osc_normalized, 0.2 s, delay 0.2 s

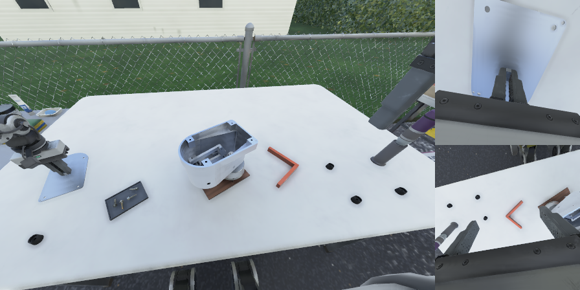R 257 -311 351, 0 0 -100, 0 100 0, 110. L 497 518 15, 0 0 -100, -33 94 0, 7. Base. Head -7 45. Camera 121 -10 465, 70 -8 -71, -12 -99 0

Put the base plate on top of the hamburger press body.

[0.000, 0.000, 0.000, 0.000, 0.000, 0.000, -1.00, -0.003, -0.004, 0.071, 0.000, 0.000, 0.000, 0.99, 0.000, 0.000, 0.000, 0.000, 0.000]
